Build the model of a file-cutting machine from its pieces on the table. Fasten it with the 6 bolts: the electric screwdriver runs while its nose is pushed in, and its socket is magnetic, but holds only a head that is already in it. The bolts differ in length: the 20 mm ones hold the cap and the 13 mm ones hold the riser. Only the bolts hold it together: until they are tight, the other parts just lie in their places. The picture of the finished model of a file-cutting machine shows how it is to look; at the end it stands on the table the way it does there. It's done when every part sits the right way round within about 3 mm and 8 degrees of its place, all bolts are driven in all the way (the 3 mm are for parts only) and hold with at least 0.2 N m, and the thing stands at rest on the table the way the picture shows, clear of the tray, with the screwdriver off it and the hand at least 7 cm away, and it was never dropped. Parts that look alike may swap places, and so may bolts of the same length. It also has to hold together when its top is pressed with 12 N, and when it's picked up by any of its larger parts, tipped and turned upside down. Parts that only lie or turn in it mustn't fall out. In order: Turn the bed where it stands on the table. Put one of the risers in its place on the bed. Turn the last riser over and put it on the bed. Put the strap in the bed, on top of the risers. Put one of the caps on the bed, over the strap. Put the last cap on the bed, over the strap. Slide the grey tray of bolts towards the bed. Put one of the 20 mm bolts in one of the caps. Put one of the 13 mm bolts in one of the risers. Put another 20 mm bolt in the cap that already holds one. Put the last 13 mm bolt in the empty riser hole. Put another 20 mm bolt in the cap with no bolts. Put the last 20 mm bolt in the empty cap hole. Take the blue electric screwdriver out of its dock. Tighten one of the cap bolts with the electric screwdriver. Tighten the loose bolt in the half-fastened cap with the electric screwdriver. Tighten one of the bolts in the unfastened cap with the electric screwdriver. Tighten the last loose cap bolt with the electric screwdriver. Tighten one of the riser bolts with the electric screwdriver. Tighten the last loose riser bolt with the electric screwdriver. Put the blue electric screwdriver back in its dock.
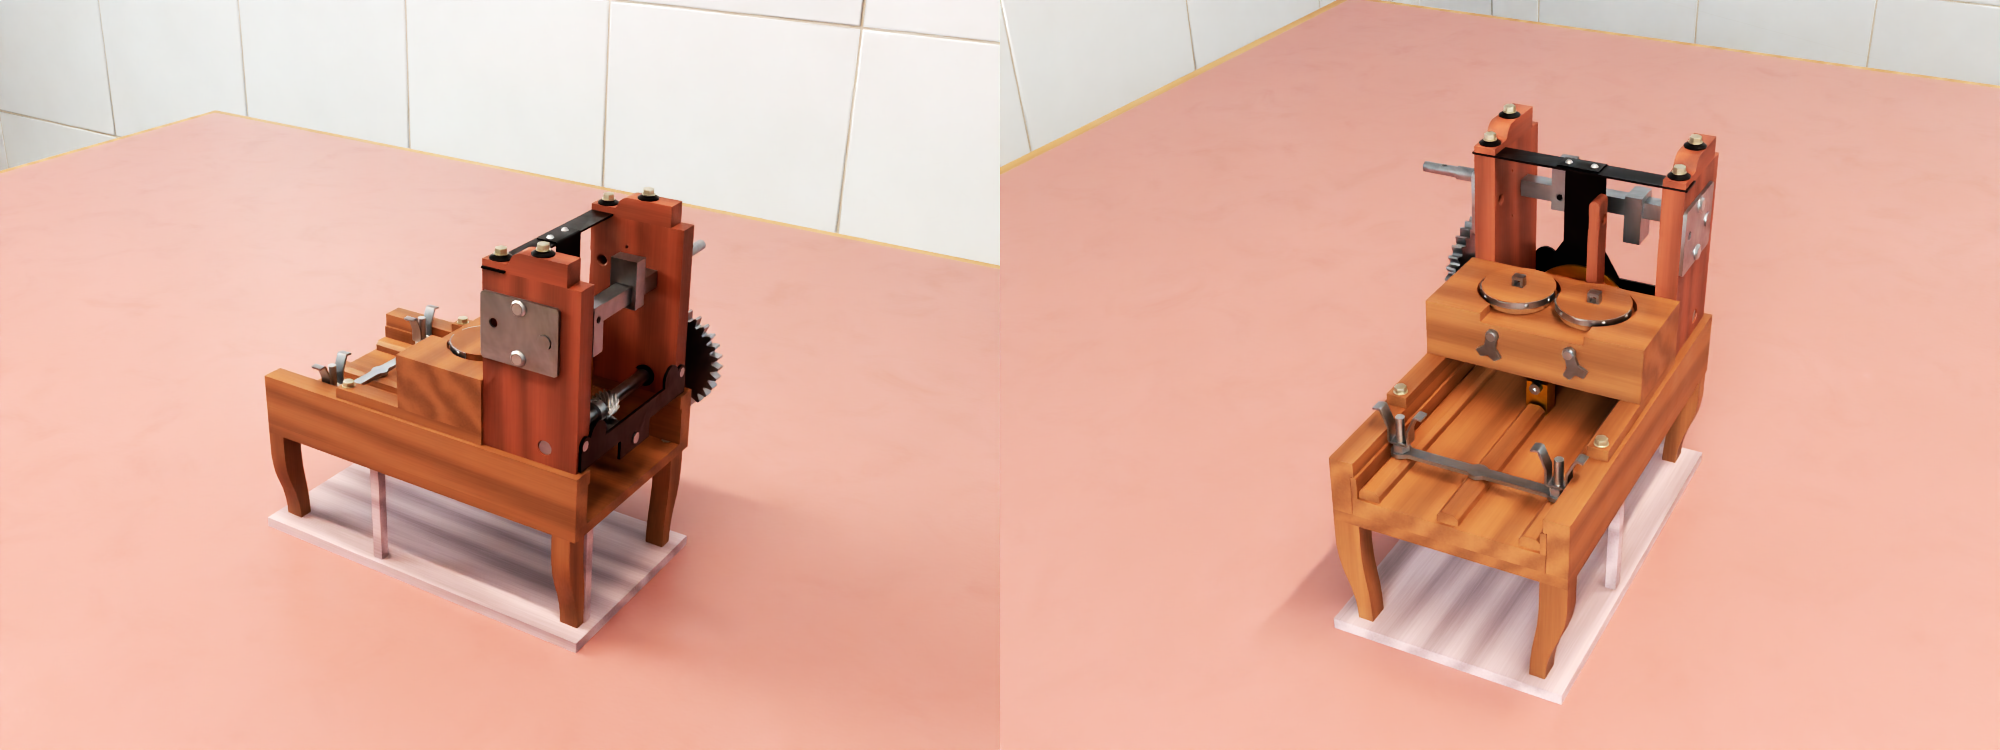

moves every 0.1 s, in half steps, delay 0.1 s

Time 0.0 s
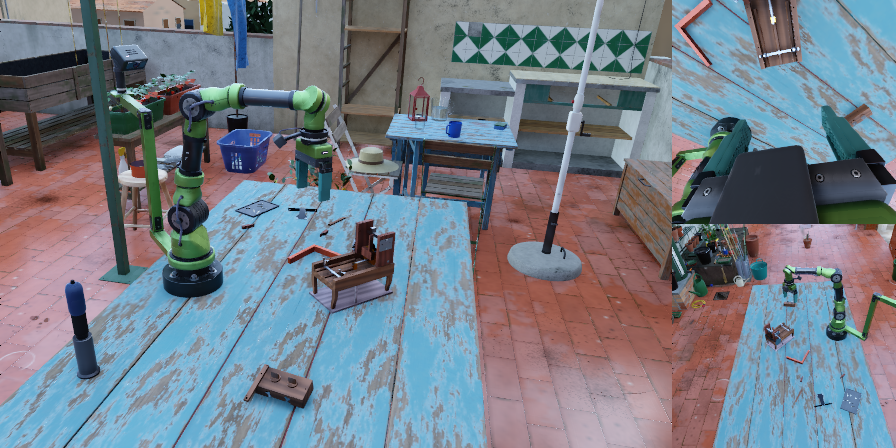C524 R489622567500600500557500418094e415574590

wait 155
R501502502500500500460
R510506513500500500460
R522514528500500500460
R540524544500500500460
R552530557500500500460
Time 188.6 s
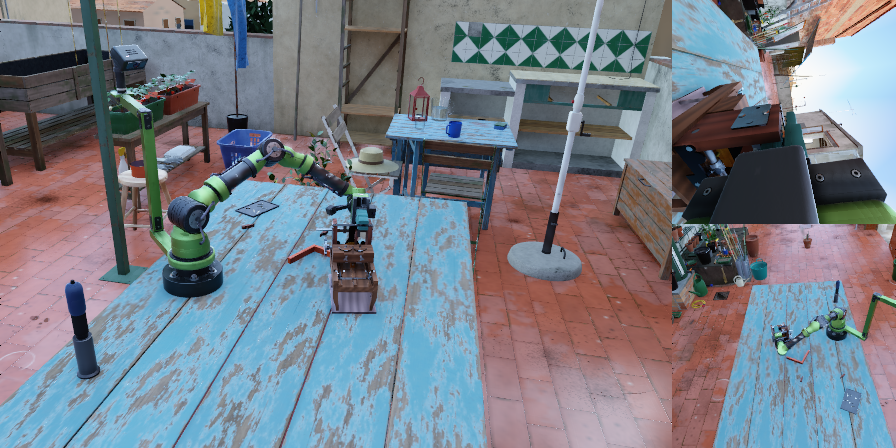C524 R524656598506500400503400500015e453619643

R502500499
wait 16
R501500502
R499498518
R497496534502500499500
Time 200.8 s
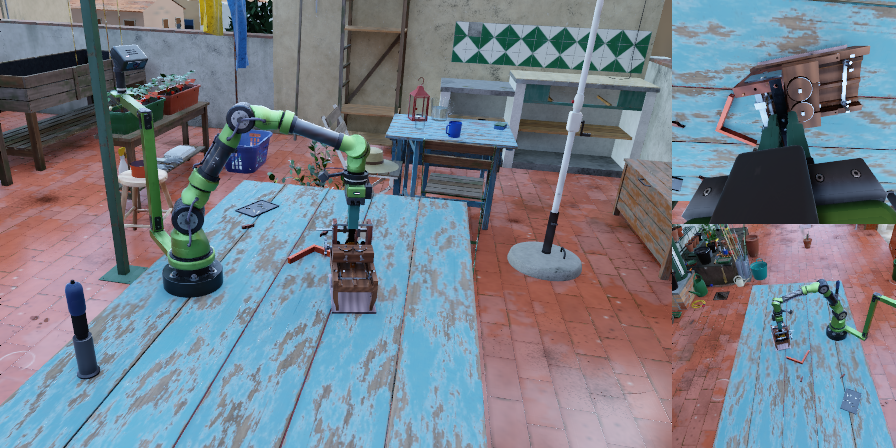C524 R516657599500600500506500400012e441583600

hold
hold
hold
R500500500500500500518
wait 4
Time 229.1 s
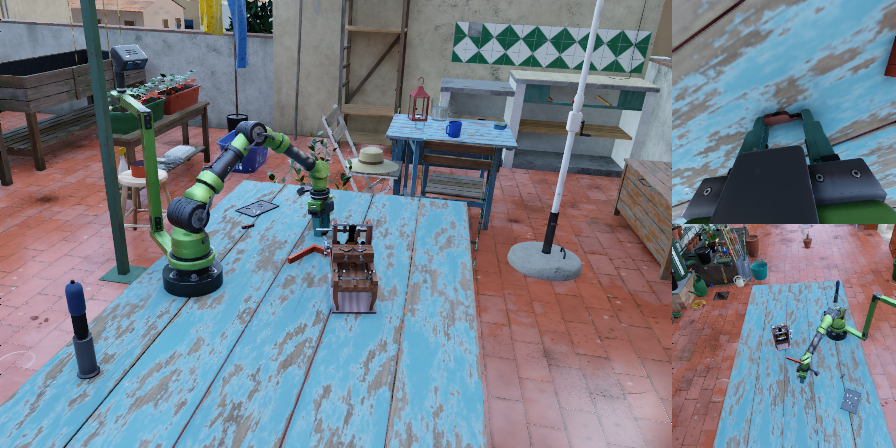C524 R494704686508600496454500411046e439605645

R500500500500500500490
R500500500500500500490
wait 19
R500498500
R502484499
R501472497503500503500
R500476496514504518500
R500486496524510531500
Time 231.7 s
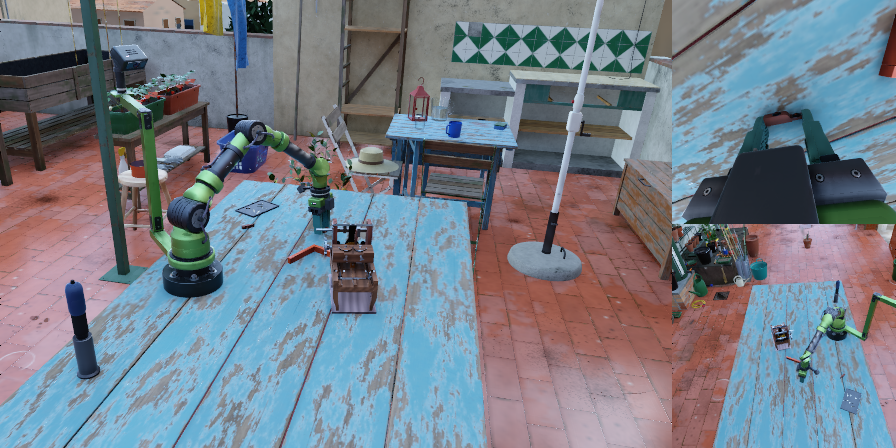C524 R494700686507600497454501411045e439604644

R502490495531512537500
R502494495531512539500
R502496495530512542500
R504498494530512542500
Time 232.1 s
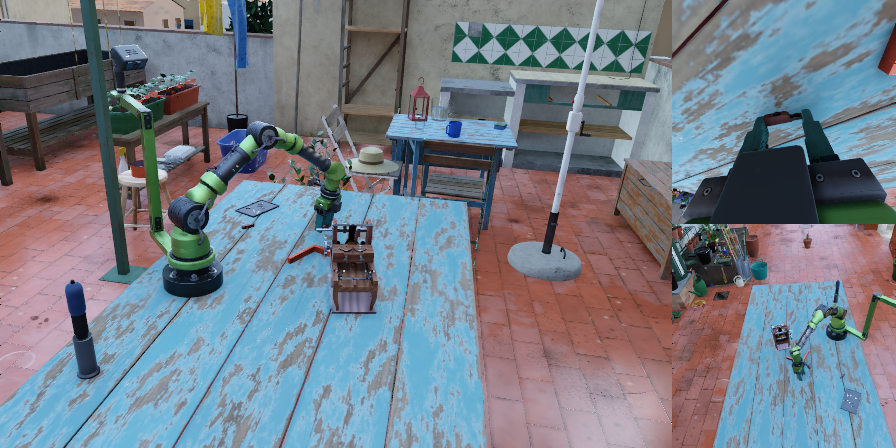C524 R494698685481596518446506416045e450604634

R503500492528512542500
R503500492528510542500
R503502492527508543500
R503502492526508541500
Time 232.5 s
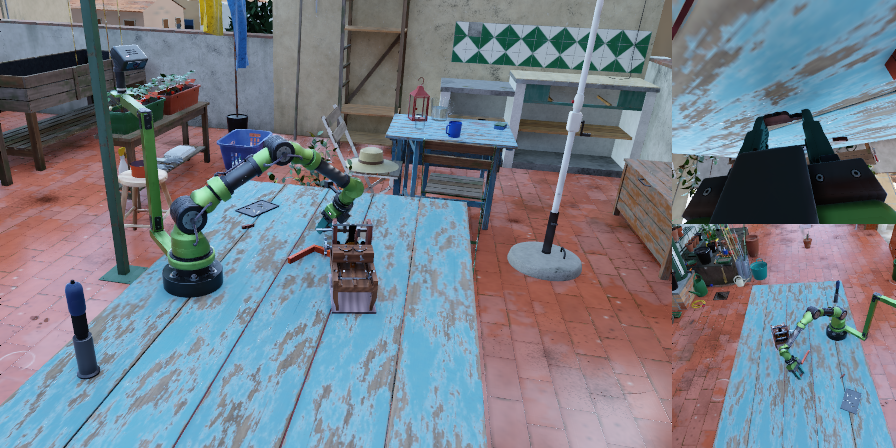C524 R495698683455579541437505422045e463613625

R501504493522508538500
R501508493517506532500
R500514496509504518500
R499516498504502505500
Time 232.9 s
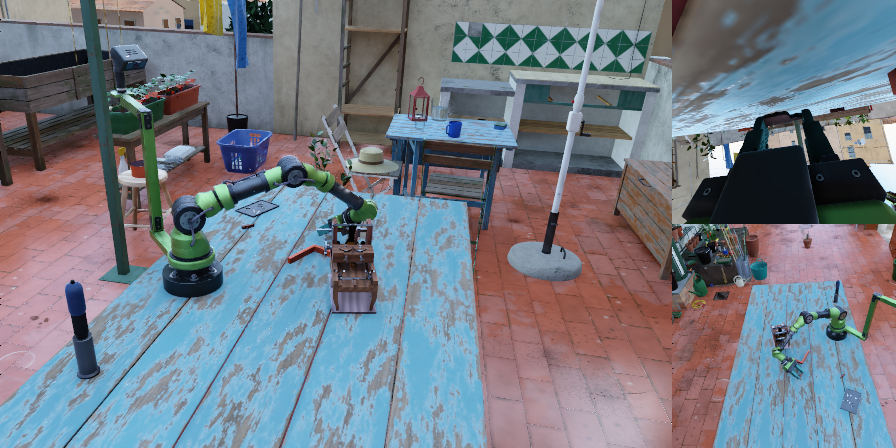C524 R495698682438555556432499426045e472626618

R500512500
hold
hold
hold
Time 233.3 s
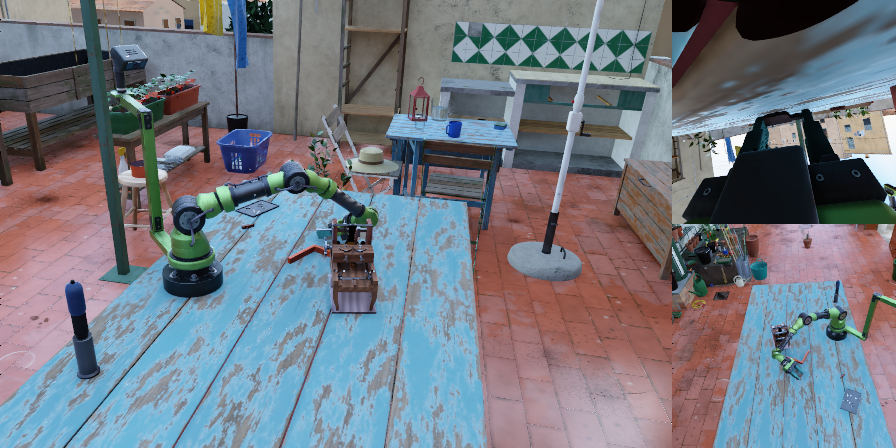C524 R495701682437553558432499427045e473629618

hold
hold
R500500500500500500514
R500500500500500500512
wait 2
R500500500497500499500
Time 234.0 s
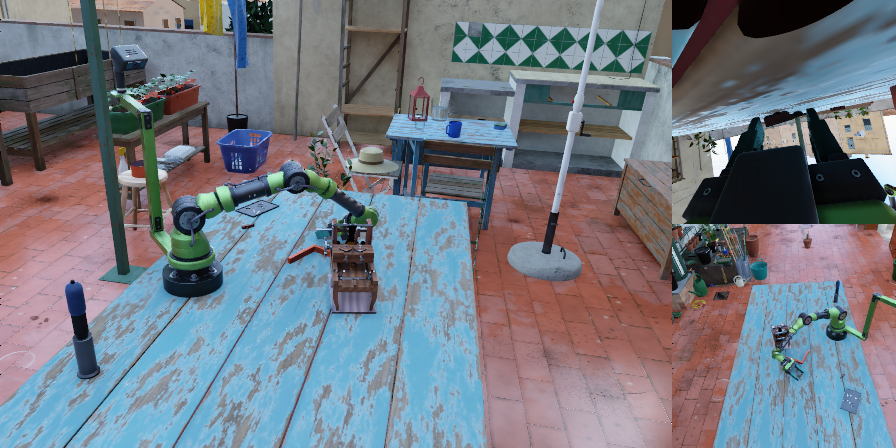C524 R495701682437553557432499427057e473629618

R500500500492500490500
R499500498484498483500
R500500500476498473500
R502504499468500464500
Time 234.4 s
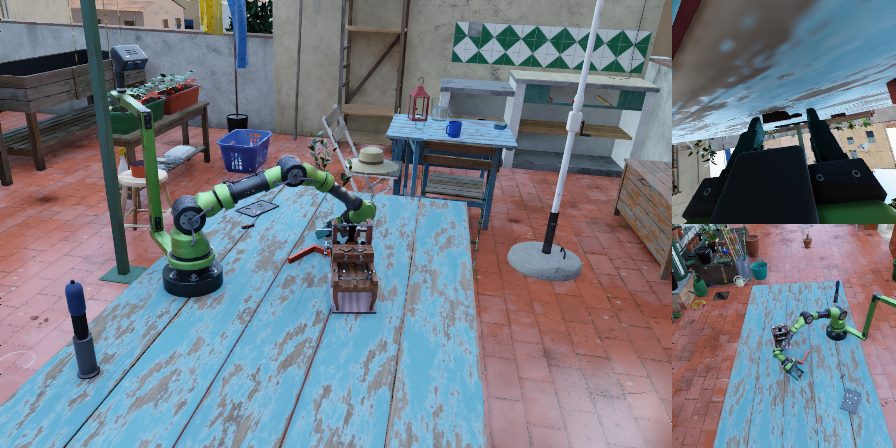C524 R495701681442563552432498427057e471625620

R504504498466500460500
R505504496463498459500
R505506496463498459500
R504506498464500461500
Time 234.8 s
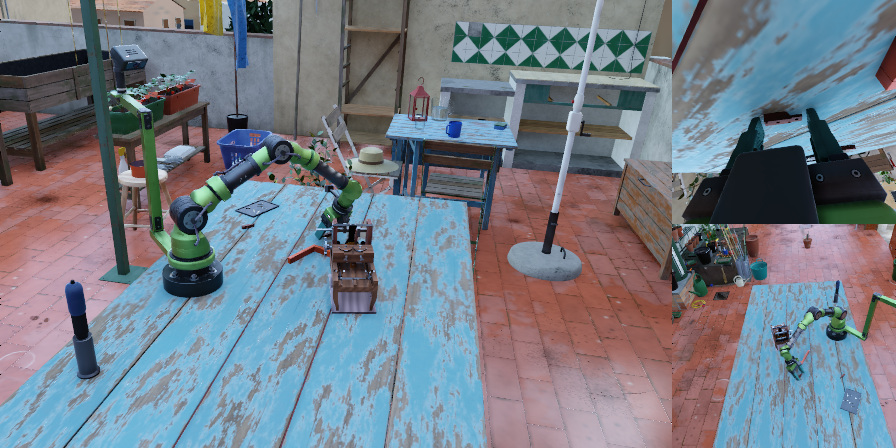C524 R496702681466589531432499426057e460611628

R504506498464500461500
R503504497467498462500
R503502497475498471500
R502502499483500481500
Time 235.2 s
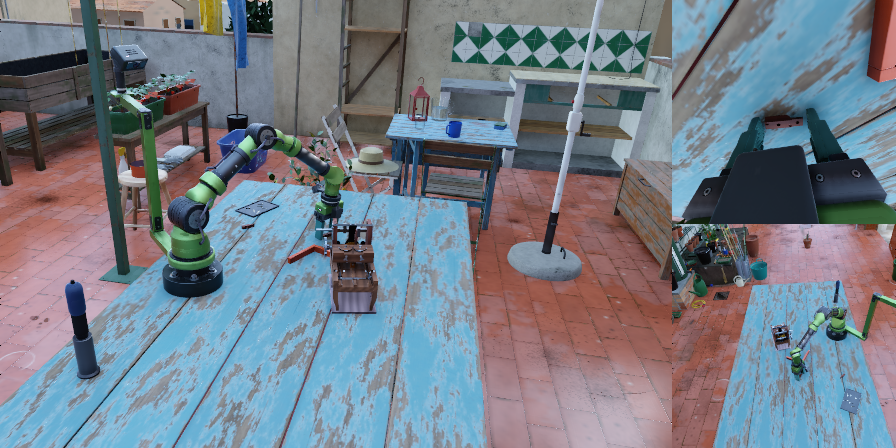C524 R497703680493600506433500426057e447605639

R500502500491500489500
R500500500
hold
hold
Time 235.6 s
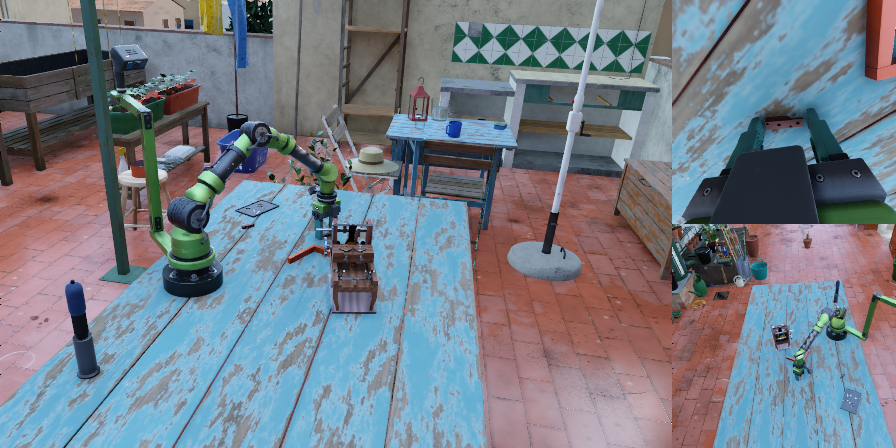C524 R497703680500600500433500426057e443605642

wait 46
R500500500500502500500
R505502502498510501500
R509504505498516501500
R509504505500516500500
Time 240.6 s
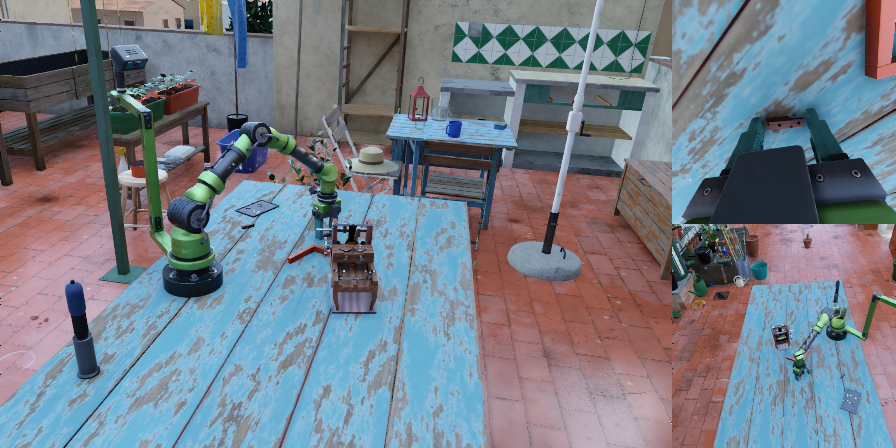C524 R497703680500600500430500429057e443605643

R508502503500512500500
R507500501500506500500
hold
hold
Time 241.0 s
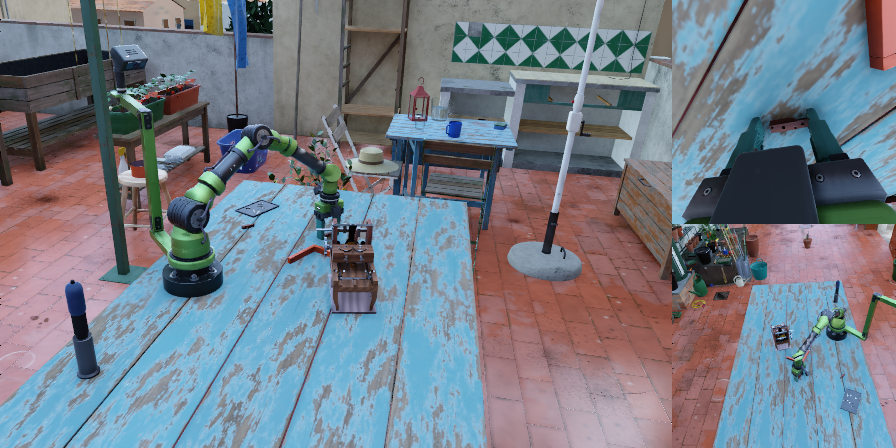C524 R499704681499600500424499435057e444607644

R500500500500500500460
R498500501500500500460
R498500501500500500460
R500500500
hold
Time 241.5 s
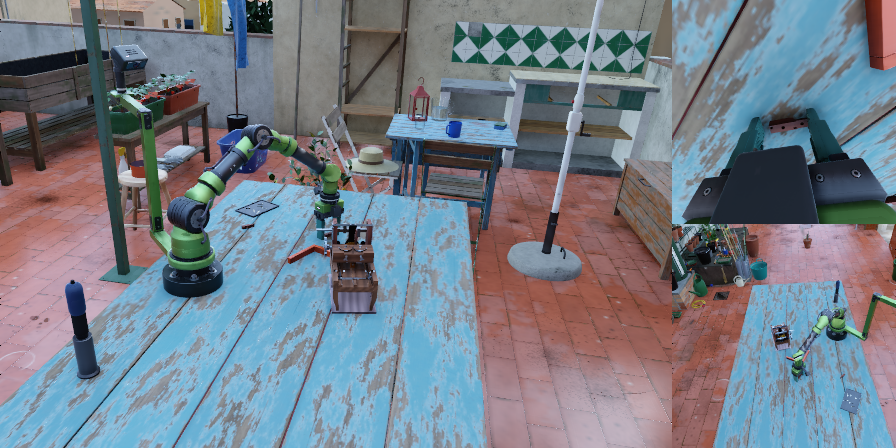C524 R499704681499600500424499435053e444607644

R500500500500500500460
R500500500500500500490
R500500500500500500490
R500500500500500500490
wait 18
R501490497
R501474497
R505456485500498500500
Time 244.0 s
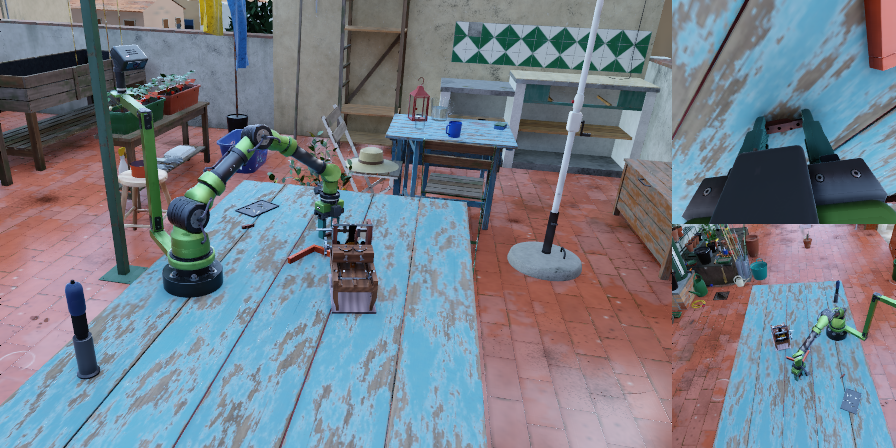C524 R499703681499600500424499435045e443607644

R510440468500494500500
R514432451500486500500
R514428444500478500500
R514426440498474501500
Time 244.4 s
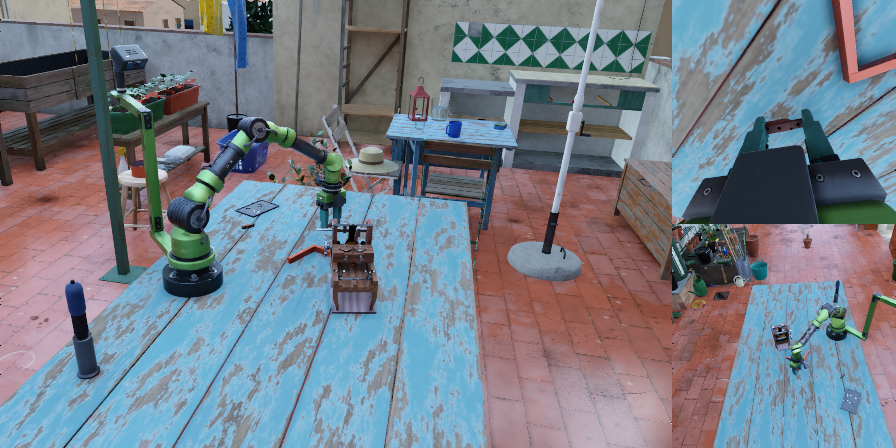C524 R501691674500600500428500431045e442599638

R514424440498472501500
R513424443498470501500
R511426443498472501500
R512428441498472501500
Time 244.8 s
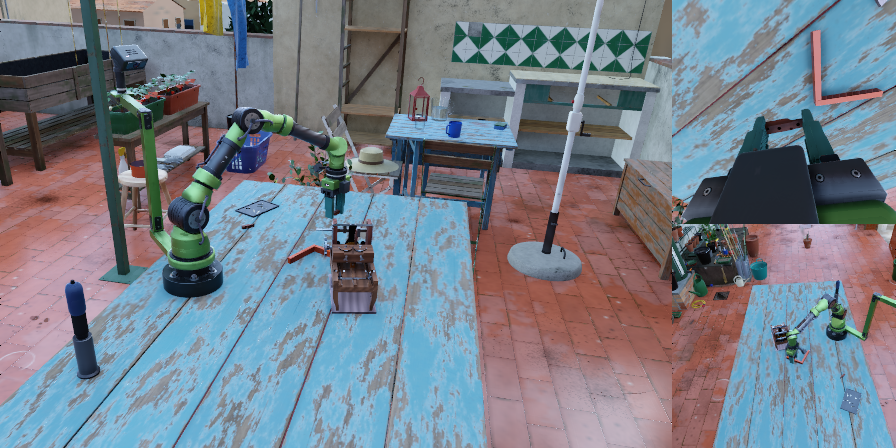C524 R504674661500600500444500417045e439590627

R515432437498472501500
R513436432500472500500
R508440425500472500500
R506448420498470501500
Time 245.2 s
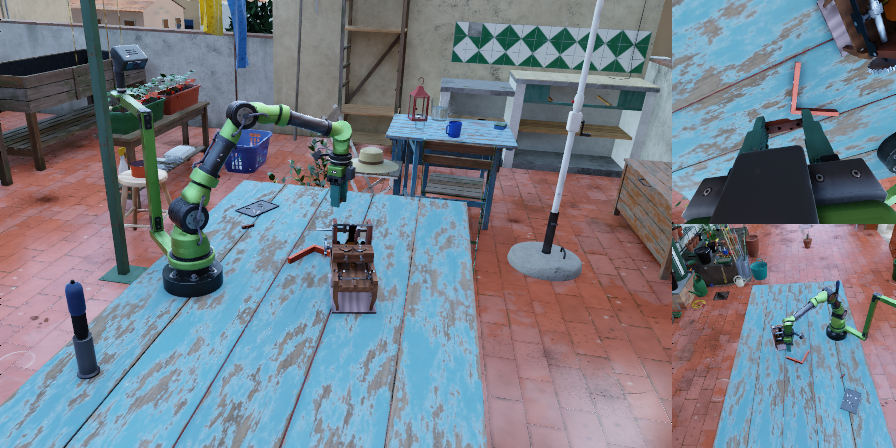C524 R507658647500600499464499407045e436585618

R503458414498470501500
R498470412498472501500
R493480410498472501500
R489492410498472501500
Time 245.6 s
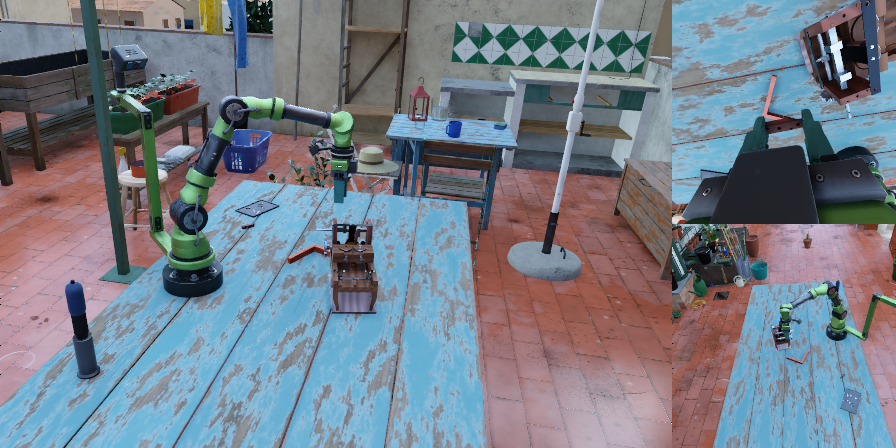C524 R507649628500600499485499401045e433580609

R486500408498474501500
R488508418498482501500
R490516433500490500500
R493524457
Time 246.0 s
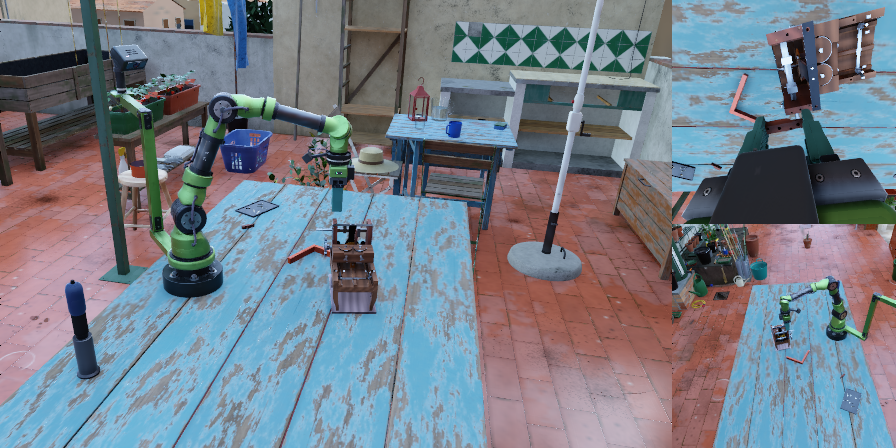C524 R504648609500600498504498400045e428577602

R497530482
R500524496
hold
hold
